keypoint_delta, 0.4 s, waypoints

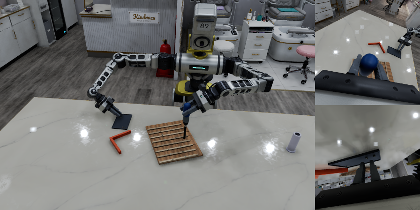R -242 909 1223, 74 64 -19, 25 -1 97, 14. L 129 675 935, -84 52 -12, -15 -1 99, 34. Base. Camera 940, 0 57 82, 100 0 0

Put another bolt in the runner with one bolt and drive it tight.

R500499501 L500499500506501467495500534 B500500500
